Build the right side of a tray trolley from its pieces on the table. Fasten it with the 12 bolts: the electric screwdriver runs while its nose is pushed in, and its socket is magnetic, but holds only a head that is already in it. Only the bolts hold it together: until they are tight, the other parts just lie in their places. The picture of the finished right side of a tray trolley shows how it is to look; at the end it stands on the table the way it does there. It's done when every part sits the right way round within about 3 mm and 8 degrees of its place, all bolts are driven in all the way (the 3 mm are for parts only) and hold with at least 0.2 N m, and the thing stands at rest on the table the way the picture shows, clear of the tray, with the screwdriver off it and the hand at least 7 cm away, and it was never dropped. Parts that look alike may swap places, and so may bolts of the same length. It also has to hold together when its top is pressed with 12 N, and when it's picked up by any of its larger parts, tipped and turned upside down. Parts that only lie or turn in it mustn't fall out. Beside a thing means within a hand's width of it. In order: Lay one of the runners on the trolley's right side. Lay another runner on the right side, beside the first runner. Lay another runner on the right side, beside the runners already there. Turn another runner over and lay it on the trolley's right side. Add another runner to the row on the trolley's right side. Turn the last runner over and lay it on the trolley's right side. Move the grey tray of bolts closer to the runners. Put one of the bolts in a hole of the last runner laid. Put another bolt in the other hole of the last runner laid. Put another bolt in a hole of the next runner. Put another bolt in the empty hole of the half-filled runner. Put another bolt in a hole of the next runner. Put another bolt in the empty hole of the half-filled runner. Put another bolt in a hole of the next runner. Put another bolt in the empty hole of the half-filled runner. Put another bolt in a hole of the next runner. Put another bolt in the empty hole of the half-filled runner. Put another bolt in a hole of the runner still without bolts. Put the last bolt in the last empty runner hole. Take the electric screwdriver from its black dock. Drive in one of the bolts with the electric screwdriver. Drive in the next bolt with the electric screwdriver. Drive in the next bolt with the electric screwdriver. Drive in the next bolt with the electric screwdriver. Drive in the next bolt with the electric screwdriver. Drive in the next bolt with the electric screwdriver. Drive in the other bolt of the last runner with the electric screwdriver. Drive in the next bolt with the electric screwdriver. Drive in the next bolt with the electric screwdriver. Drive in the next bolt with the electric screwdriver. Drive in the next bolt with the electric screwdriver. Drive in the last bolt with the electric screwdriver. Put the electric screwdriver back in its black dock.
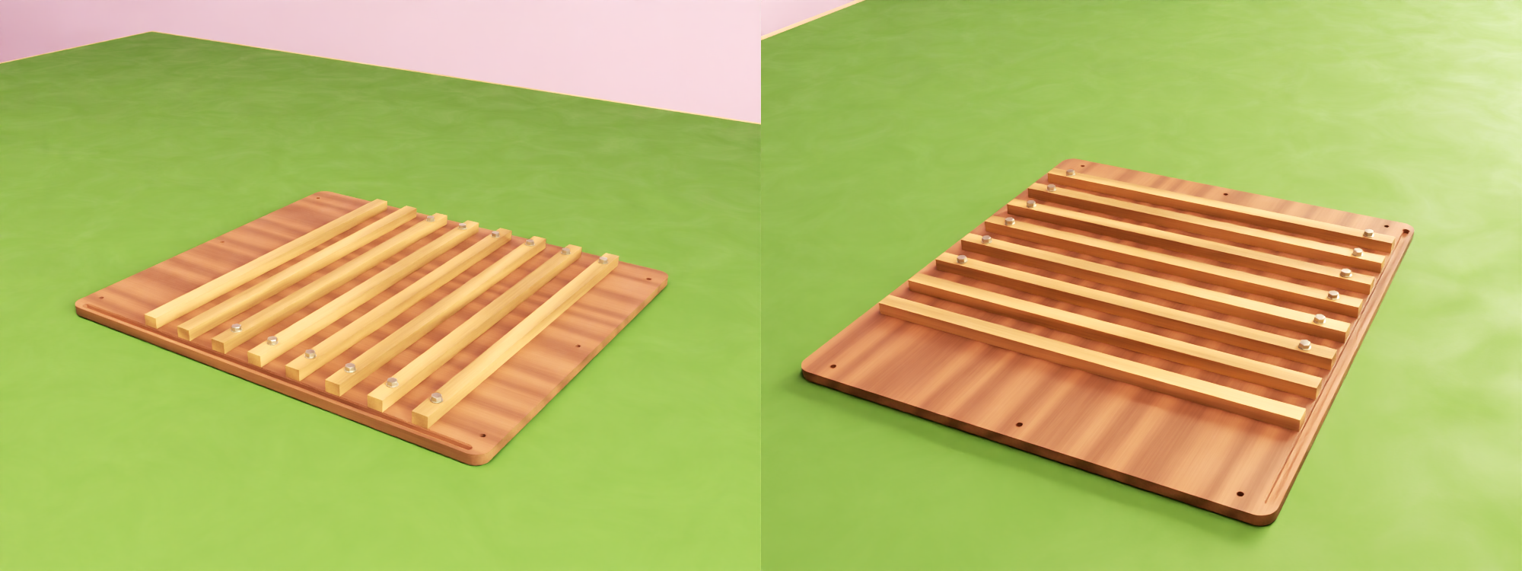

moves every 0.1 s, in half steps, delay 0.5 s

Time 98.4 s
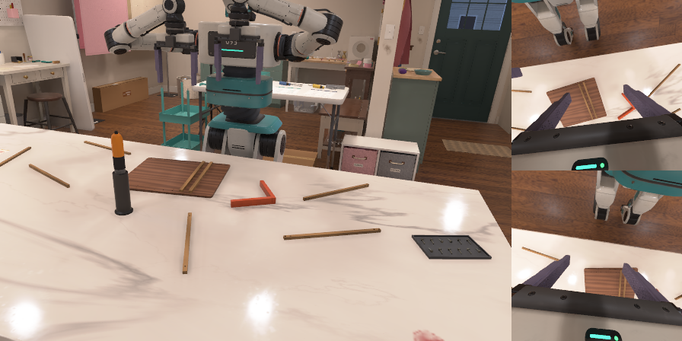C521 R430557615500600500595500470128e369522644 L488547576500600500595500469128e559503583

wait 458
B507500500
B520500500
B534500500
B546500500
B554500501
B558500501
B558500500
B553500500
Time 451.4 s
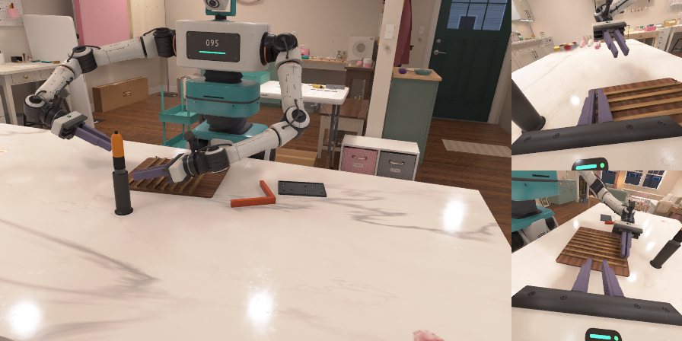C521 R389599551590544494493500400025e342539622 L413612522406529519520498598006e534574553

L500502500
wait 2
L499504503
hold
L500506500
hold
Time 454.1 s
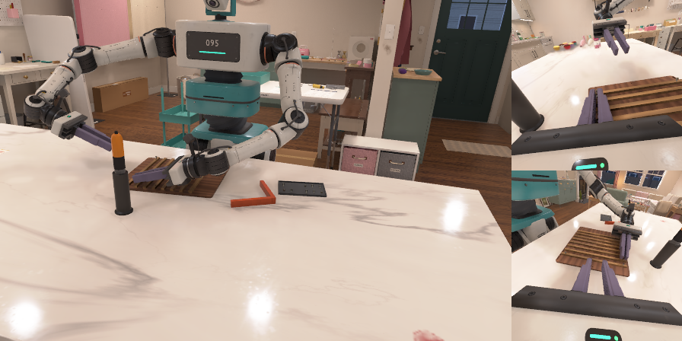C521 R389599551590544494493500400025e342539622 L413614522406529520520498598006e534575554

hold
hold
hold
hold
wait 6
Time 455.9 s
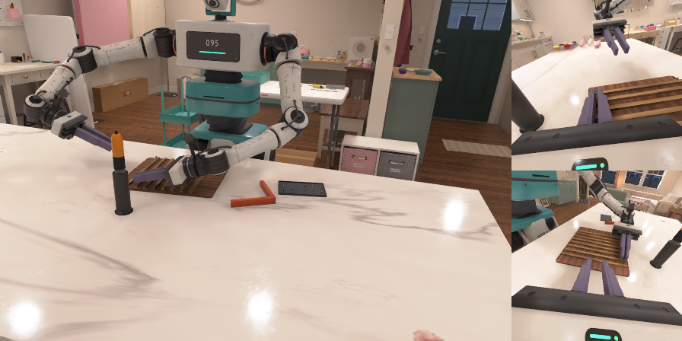C521 R389599551590544494493500400025e342539622 L413614522406529519520498598006e534575554

hold
hold
hold
hold
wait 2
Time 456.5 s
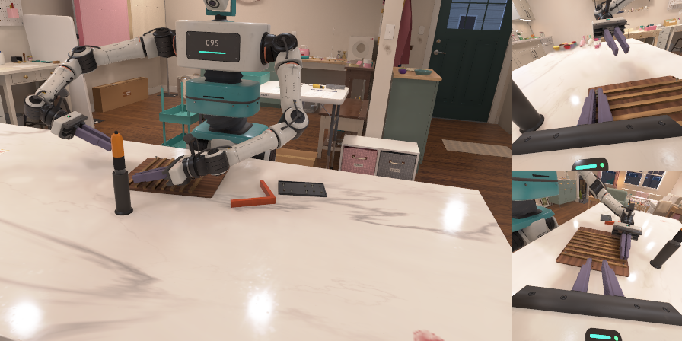C521 R389599551590544494493500400025e342539622 L413614522406529519520498598006e534575554

hold
hold
hold
hold
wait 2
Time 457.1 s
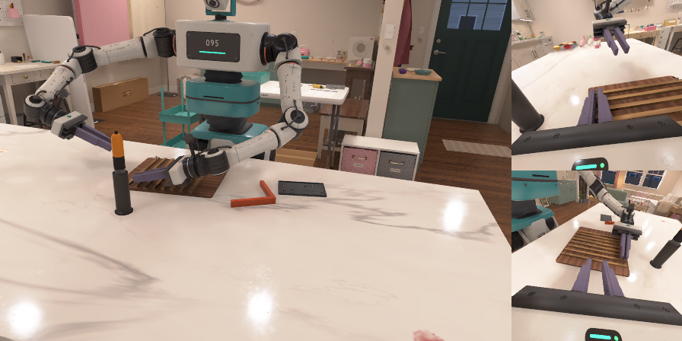C521 R389599551590544494493500400025e342539622 L413614522406529519520498598006e534575554

hold
hold
hold
hold
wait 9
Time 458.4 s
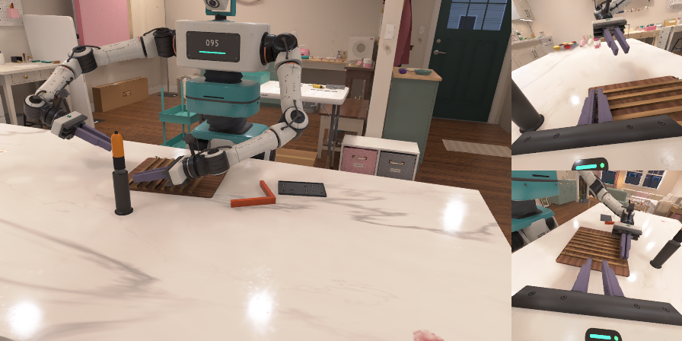C521 R389599551590544494493500400025e342539622 L413614522406529519520498598006e534575554

hold
hold
hold
hold
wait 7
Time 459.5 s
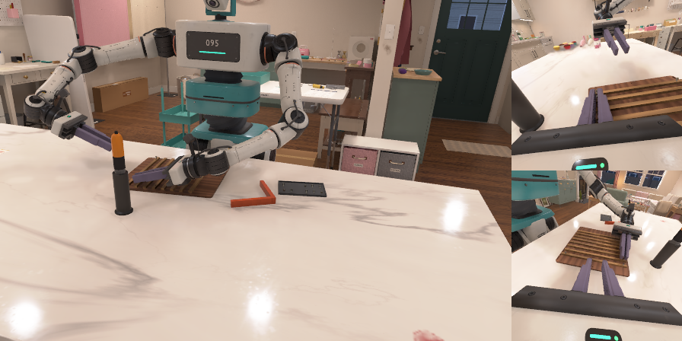C521 R389599551590544494493500400025e342539622 L413614522406529519520498598006e534575554

hold
hold
hold
hold
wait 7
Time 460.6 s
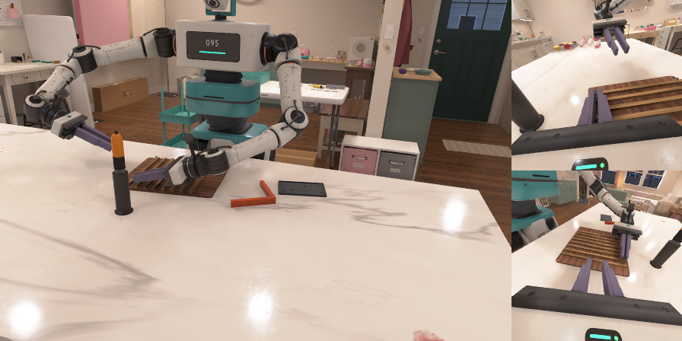C521 R389599551590544494493500400025e342539622 L413614522406529519520498598006e534575554

L500500500500500500514
L500500500500500500507
hold
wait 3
L503488501
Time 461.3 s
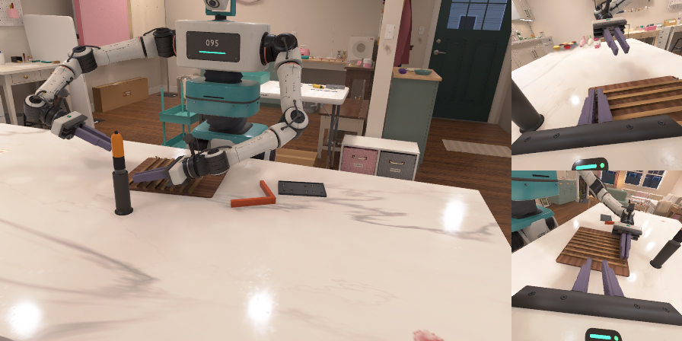C521 R389599551590544494493500400025e342539622 L413614522406529519520498598006e534575554

L506464500499502498500
L528456502492508494500
L566472504484518488500e555456474
L595492508478526484500
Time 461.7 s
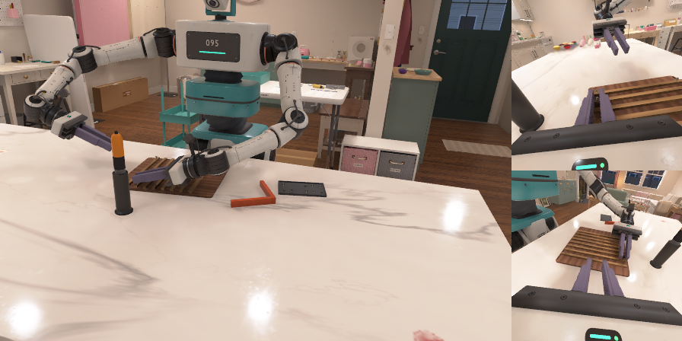C521 R389599551590544494493500400025e342539622 L413614522406529519520498598013e534575554

L605504506476528483500
L607508508475530481500
L609506505473532481500
L611506505473532481500
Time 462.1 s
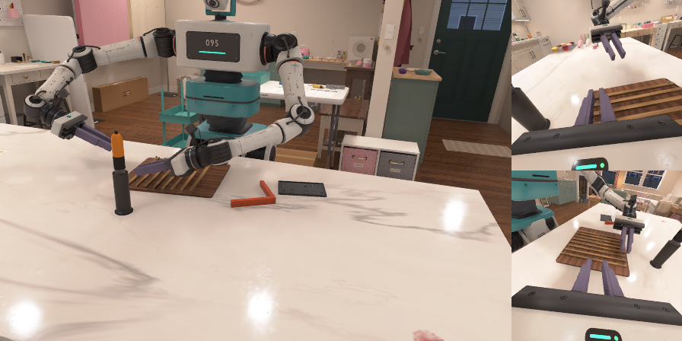C521 R389599551590544494493500400025e342539622 L417607523408533522524502597013e538572551

L611506505475530481500
L609506505475530481500
L609508505475530481500
L608510503475530481500
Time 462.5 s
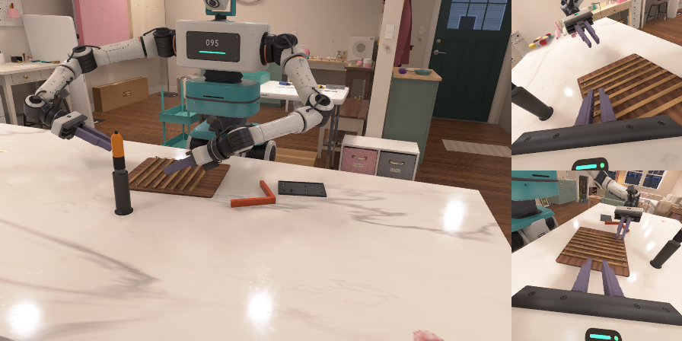C521 R389599551590544494493500400025e342539622 L440607524420550532545515588013e552562548

L608510501475532481500
L607508500475532481500
L607508500473530481500e543460518
L609508501475528481500
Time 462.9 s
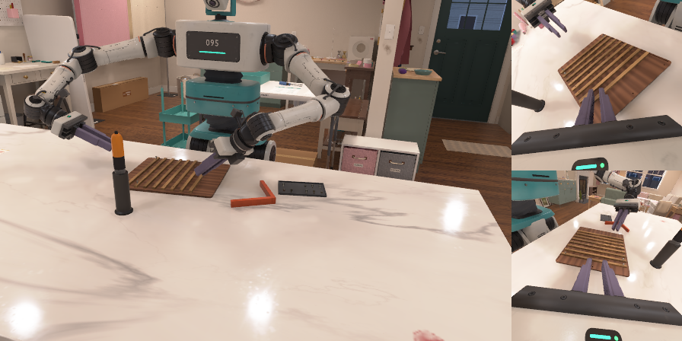C521 R389599551590544494493500400025e342539622 L467609525438569536567524570013e566552549

L613502500475528481500
L615500499474530479500
L613502498474530479500
L610504496475530481500
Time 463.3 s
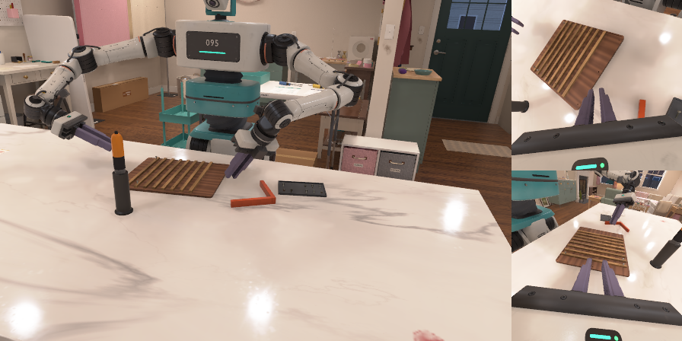C521 R389599551590544494493500400025e342539622 L491611525457584532584525547013e576544553

L608504497475528481500
L608502495475528481500
L608500495475530481500
L596508497477526482500
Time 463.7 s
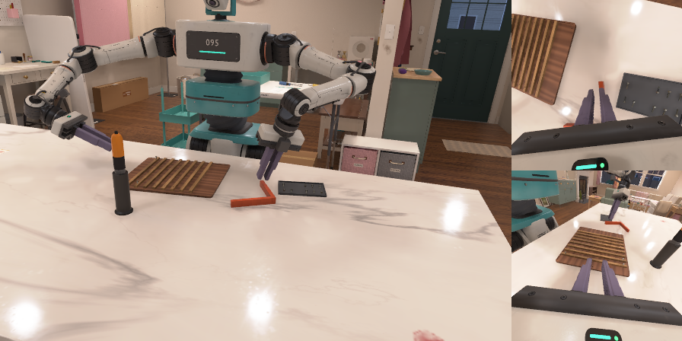C521 R389599551590544494493500400025e342539622 L513611525474594523594520526013e584538559

L570526497483518486500
L541536497489512493500
L516530499
L504518499
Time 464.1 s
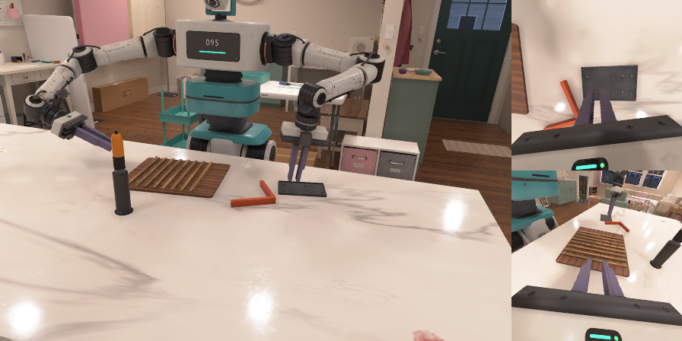C521 R389599551590544494493500400025e342539622 L537612524491599508600509501013e594531570

L499512498499500498500
L500510500
L500510500
L500508500
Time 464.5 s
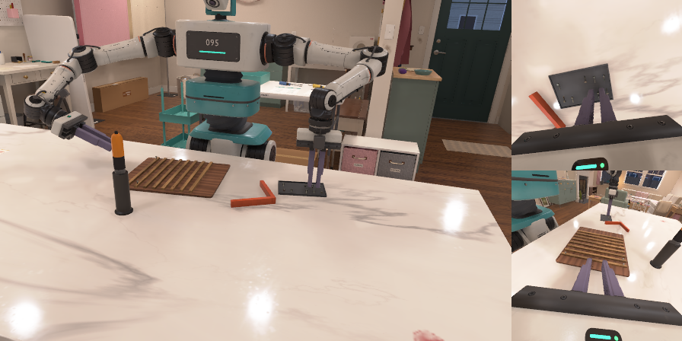C521 R389599551590544494493500400025e342539622 L550618524499600497599500488013e599527578

hold
hold
hold
hold
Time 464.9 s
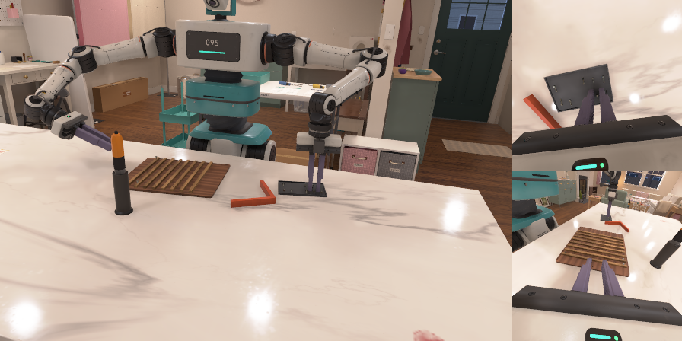C521 R389599551590544494493500400025e342538622 L550620524500600497599500488013e599528578

hold
hold
hold
hold
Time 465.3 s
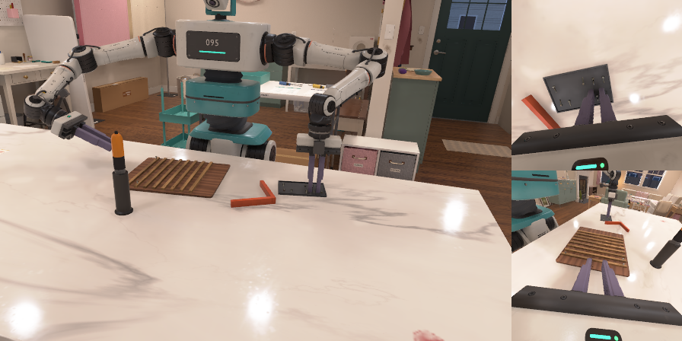C521 R389599551590544494493500400025e342538622 L550620524500600497599500488013e599528578

L500502500
hold
hold
hold
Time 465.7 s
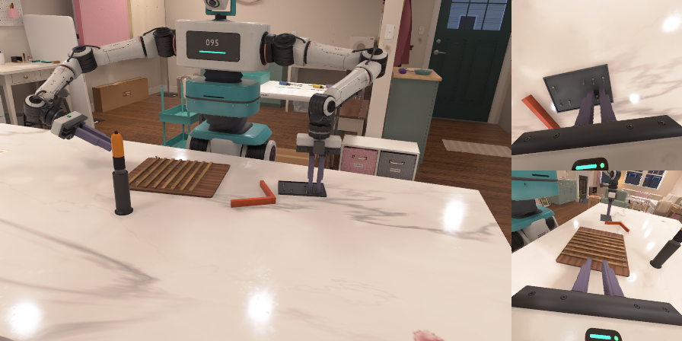C521 R389599551590544494493500400025e342538622 L550620524500600497599500488013e599528578

hold
hold
hold
hold
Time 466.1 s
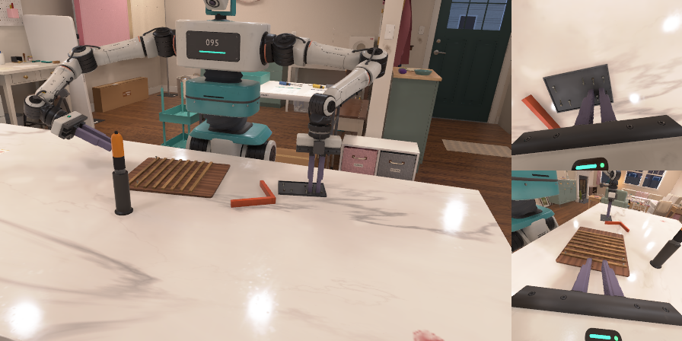C521 R389599551590544494493500400025e342538622 L550620524500600497599500488013e599528578

hold
hold
hold
hold
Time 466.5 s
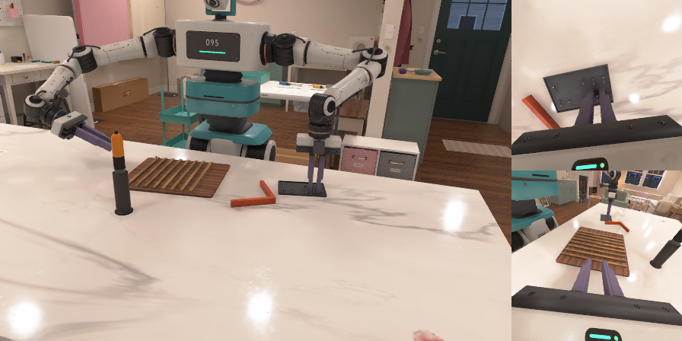C521 R389599551590544494493500400025e342538622 L550620524500600497599500488013e599528578

hold
hold
hold
hold
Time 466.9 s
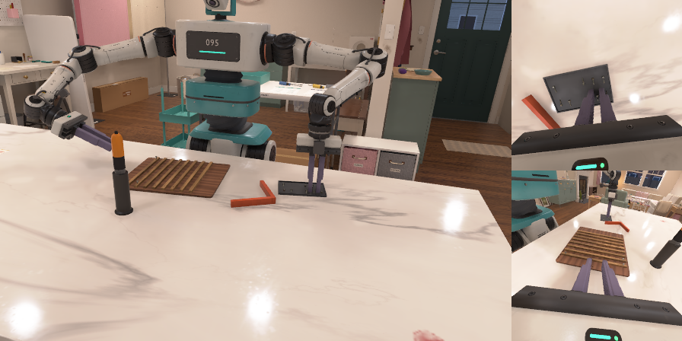C521 R389599551590544494493500400025e342538622 L550620524500600497599500488013e599528578

hold
hold
hold
hold
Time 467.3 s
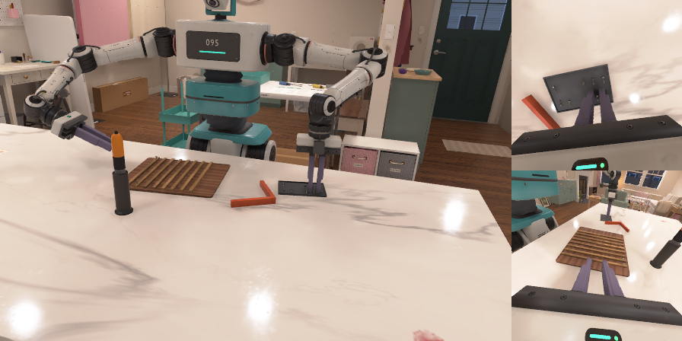C521 R389599551590544494493500400025e342538622 L550620524500600497599500488013e599528578

hold
hold
hold
hold
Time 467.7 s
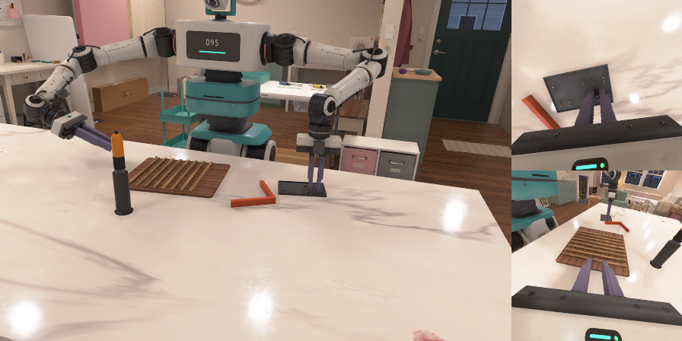C521 R389599551590544494493500400025e342538622 L550620524500600497599500488013e599528578

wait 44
L500502500500500500487
hold
hold
hold
hold
L498486501500498500500
L494462502503498501500
L468454512510492505500
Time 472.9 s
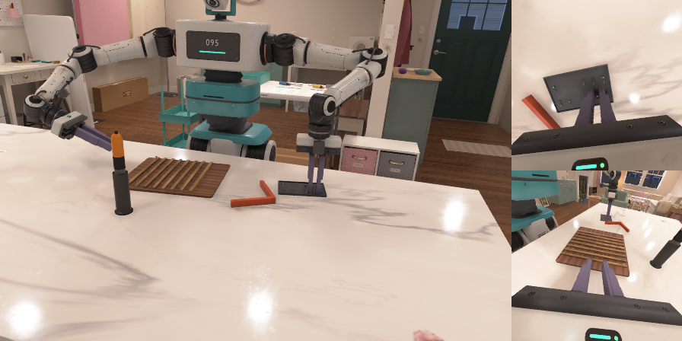C521 R389599551590544494493500400025e342538622 L550620524500600497599500488006e599528578

L430468531520484510500
L406482542525480513500
L400490549528478514500
L399492551528476516500e472520459
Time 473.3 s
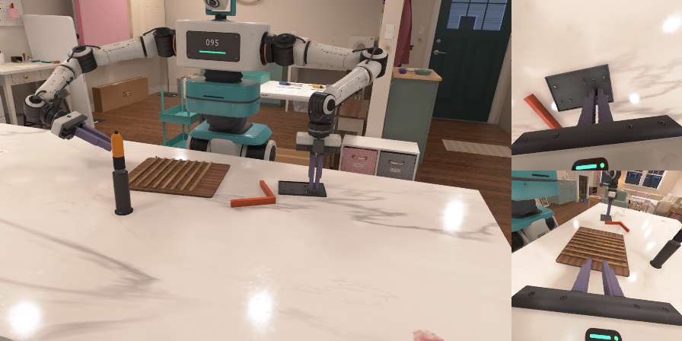C521 R389599551590544494493500400025e342539622 L550617524499600497599500489006e599527578

L396492550528476516500
L396492548528476516500
L396494548528476516500
L397494545528478516500
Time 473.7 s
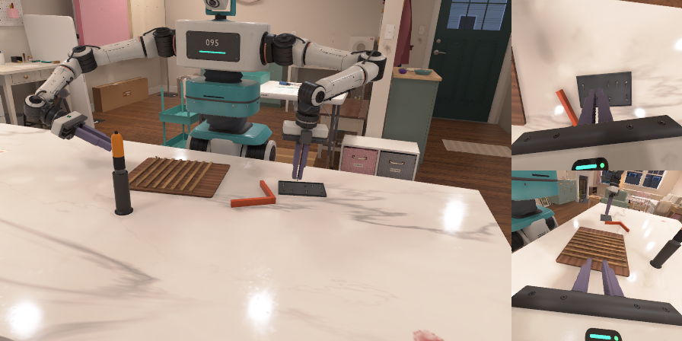C521 R389599551590544494493500400025e342538622 L534612531491599511600508501006e596530573

L396494544528478516500
L396494544528476516500
L396492544528476516500
L396492544526476517500
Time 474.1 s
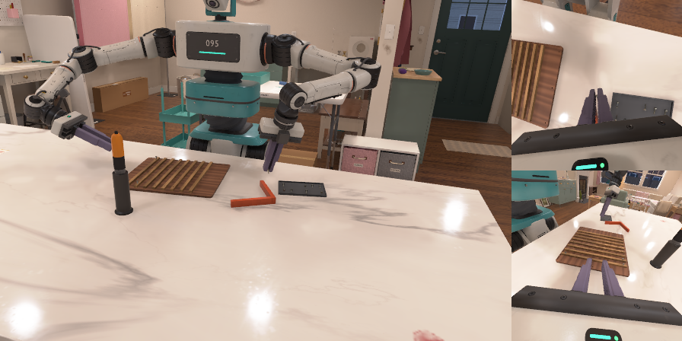C521 R389599551590544494493500400025e342539622 L511610542477593529596517522006e590535564

L396492544526476517500
L396490542528476516500e465532488
L396488537528476516500
L397490539526476517500
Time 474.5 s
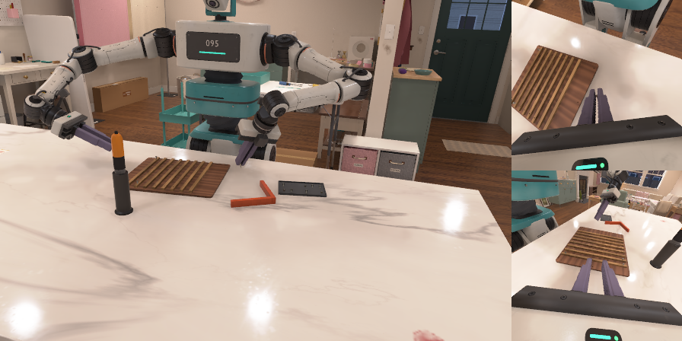C521 R389599551590544494493500400025e342539622 L488609552461581543588520543006e582542558

L395492540526476517500
L397492539526476515500
L399492538528476514500
L401492538528474516500
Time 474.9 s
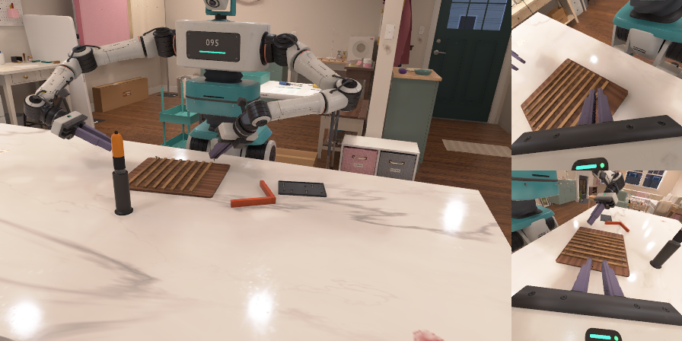C521 R389598551590544494493500400025e342538622 L465606561444565550576518562006e574550554

L401490538526474517500e454552515
L420508532521480512500
L452538520513488508500
L478544509506494505500
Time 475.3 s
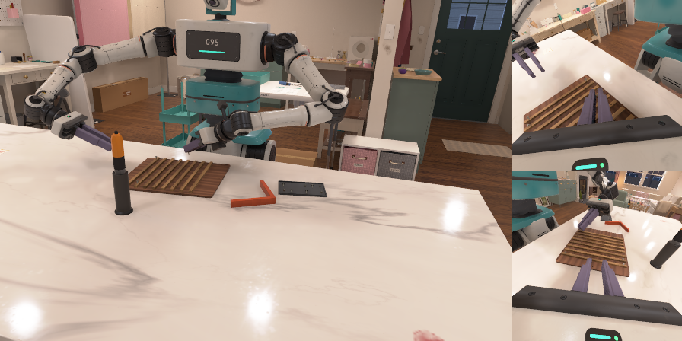C521 R389599551590544494493500400025e342538622 L443604570428547551562511577006e564560553

L494530502
L499516498
L501512497
L500508500
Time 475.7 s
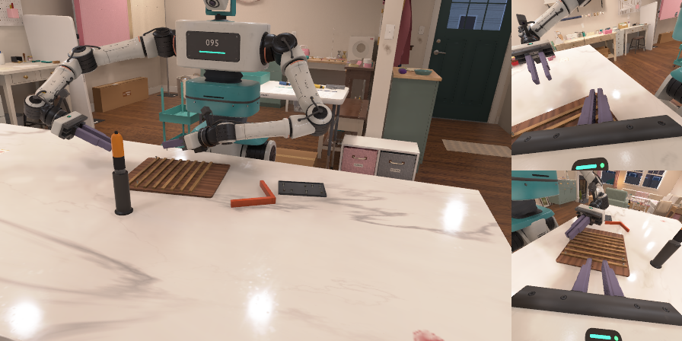C521 R389599551590544494493500400025e342539622 L423605577417530546549501587006e554572556

hold
hold
hold
hold
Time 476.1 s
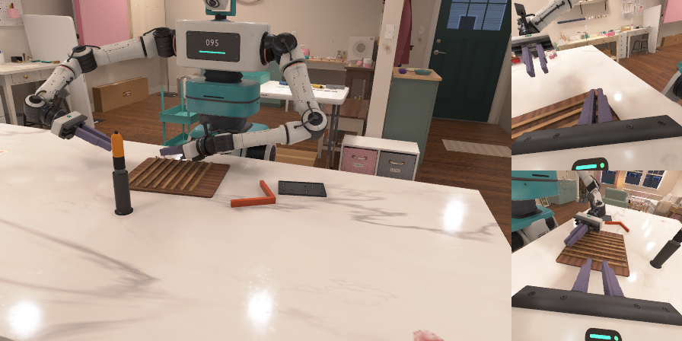C521 R389599551590544494493500400025e342538622 L422611578415529545547501588006e551577561

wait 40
L502502499
L500504500
L500504500
L498502501
L500502500
L500502500
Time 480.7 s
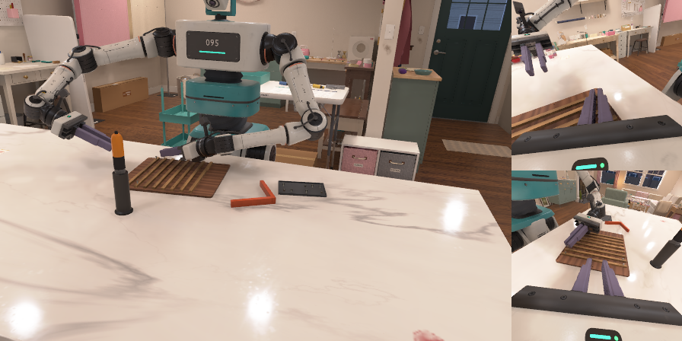C521 R389599551590544494493500400025e342539622 L422612578416529545547501588006e551577561

hold
L500502500
hold
L500504500
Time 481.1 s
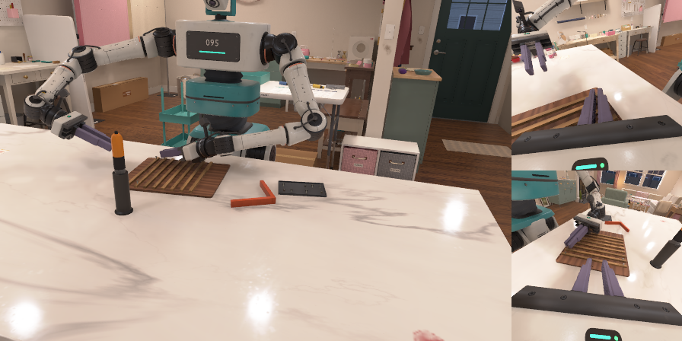C521 R389599551590544494493500400025e342539622 L422613578416529545547501588006e551578561

L500506500
L500508500
hold
hold
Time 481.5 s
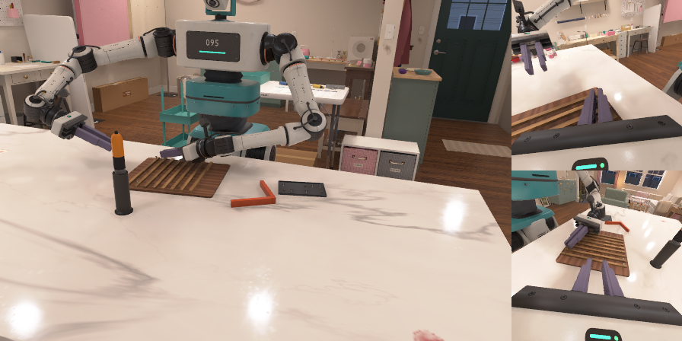C521 R389599551590544494493500400025e342539622 L422613578415529545547501588006e551578561

hold
hold
hold
hold
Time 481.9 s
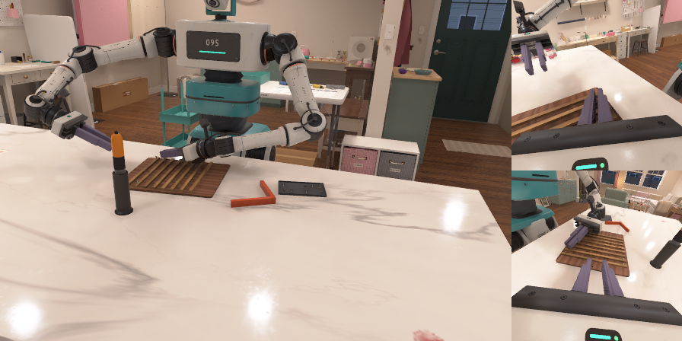C521 R389599551590544494493500400025e342539622 L422613578415528545547501588006e551578562

hold
hold
hold
hold
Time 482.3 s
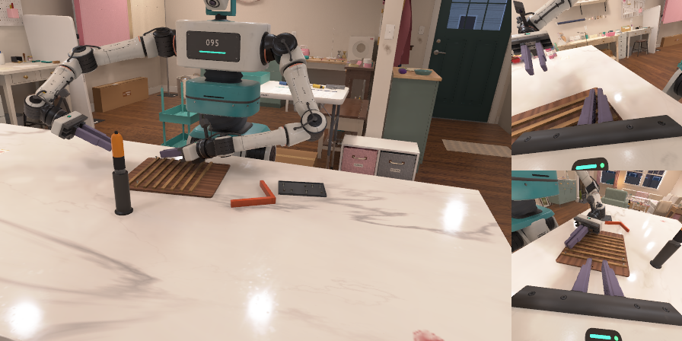C521 R389599551590544494493500400025e342539622 L422613578415528545547501588006e551578562

hold
hold
hold
hold
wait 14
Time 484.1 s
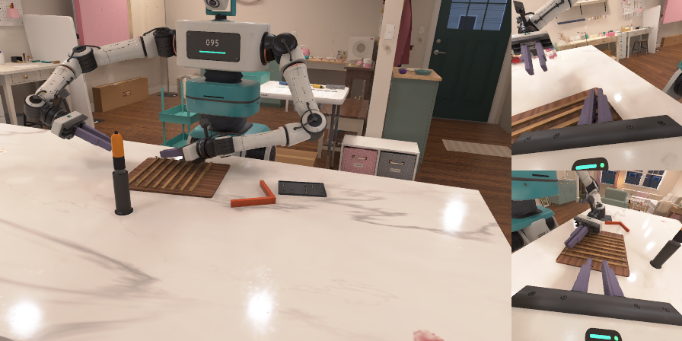C521 R389599551590544494493500400025e342539622 L422613578415528545547501588006e551578562

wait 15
L500502500
L499498498
hold
L500496500501500502500
hold
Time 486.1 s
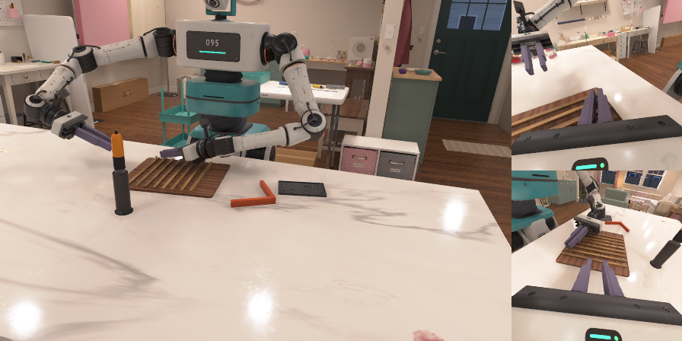C521 R389599551590544494493500400025e342539622 L422613578415528545547501588006e551578562

L498500501
L498502501
hold
L501502502
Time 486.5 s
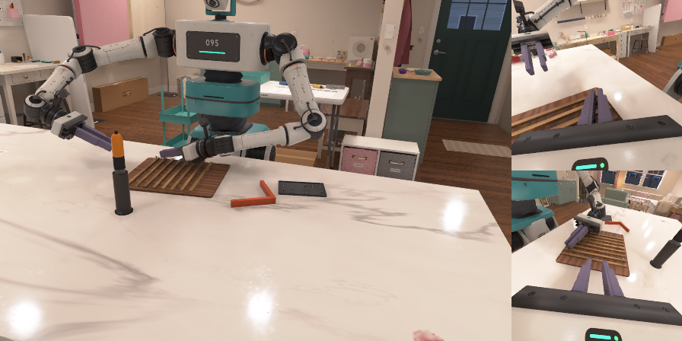C521 R389599551590544494493500400025e342539622 L422613578416529545547501588006e551578561

hold
L500502500
L500502500
L500502500
